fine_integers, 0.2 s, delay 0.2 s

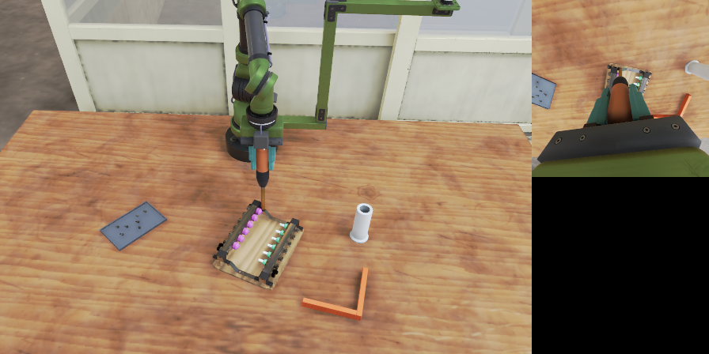R 315 55 200, 0 0 -100, 0 100 0, 32. Camera 1109 109 884, -74 -4 -68, -6 100 0
31515,5453,20048,-11,-31397,-25,3208

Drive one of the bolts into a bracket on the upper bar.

31522,5476,19475,8,-31409,-50,1553
